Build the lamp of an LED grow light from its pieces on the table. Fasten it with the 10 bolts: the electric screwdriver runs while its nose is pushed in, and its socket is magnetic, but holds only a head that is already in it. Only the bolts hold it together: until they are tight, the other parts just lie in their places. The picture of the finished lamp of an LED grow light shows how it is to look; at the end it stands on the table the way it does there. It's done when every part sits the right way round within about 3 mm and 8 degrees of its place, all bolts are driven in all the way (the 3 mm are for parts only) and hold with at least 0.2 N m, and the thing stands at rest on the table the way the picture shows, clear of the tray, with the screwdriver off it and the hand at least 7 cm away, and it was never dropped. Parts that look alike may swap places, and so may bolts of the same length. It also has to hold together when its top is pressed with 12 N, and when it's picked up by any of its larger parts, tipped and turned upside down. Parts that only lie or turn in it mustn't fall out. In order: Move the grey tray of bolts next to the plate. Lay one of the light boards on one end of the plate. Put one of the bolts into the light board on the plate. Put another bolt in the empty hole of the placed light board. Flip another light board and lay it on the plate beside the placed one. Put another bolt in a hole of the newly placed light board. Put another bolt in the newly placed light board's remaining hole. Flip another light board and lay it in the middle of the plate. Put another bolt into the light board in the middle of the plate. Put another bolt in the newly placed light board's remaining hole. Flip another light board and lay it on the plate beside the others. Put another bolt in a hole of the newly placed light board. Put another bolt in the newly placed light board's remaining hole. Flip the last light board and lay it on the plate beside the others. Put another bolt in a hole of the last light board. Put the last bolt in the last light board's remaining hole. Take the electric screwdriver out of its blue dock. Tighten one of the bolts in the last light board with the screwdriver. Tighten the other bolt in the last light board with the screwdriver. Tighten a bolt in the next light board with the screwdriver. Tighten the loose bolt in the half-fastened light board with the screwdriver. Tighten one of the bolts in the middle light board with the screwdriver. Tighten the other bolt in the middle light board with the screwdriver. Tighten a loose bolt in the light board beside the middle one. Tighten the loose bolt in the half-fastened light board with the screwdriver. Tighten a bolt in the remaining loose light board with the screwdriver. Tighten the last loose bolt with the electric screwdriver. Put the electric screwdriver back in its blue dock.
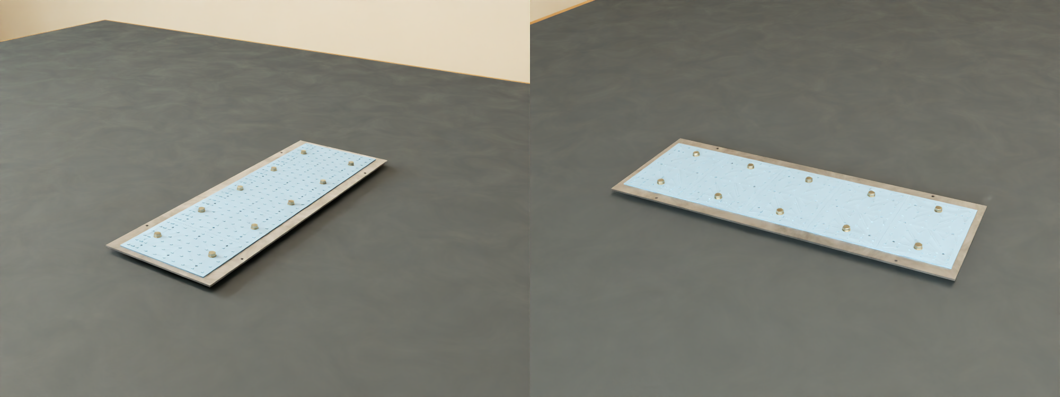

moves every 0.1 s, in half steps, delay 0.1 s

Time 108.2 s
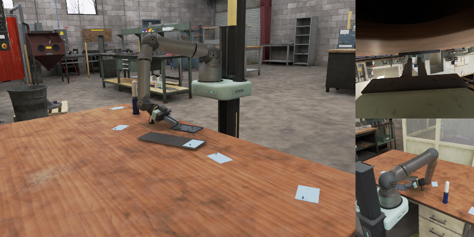C515 R498606618578536448555501584013e462504688

hold
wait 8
R500502500500502500500
R498504499
R498508499
R498510499
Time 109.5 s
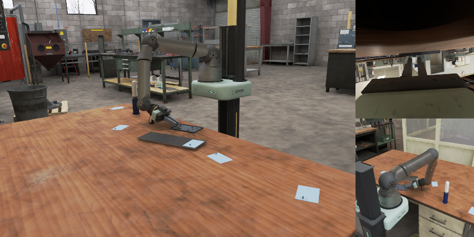C515 R498607618577536448556501583013e462505688

R498508499
R498506499497500501500
hold
hold
hold
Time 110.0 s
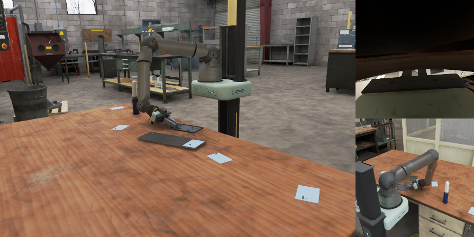C515 R497608617577535447556502583013e462506688

hold
hold
hold
hold
hold
hold
hold
hold
hold
hold
R502502501
hold
R500500500
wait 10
R500500500500500500497
R500500500500500500496
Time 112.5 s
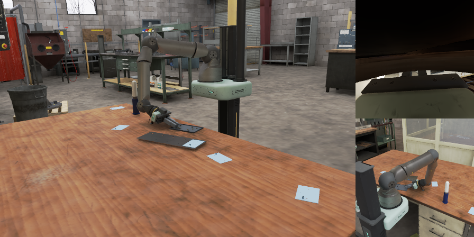C515 R497609617577535447556502583011e462506688

hold
R500500500500500500497
hold
hold
hold
hold
R500500500500500500508
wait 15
R500500500500500500504
R500498500
R501492503
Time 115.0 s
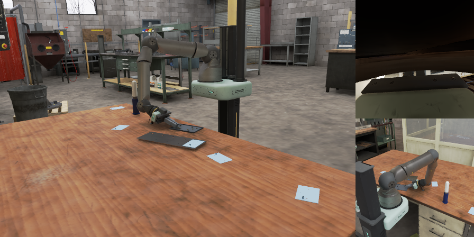C515 R497609617577535447556502583005e462506688

R501482503
R502474501
R503466499501496503500
R505460498501490507500
R508464492502480516500
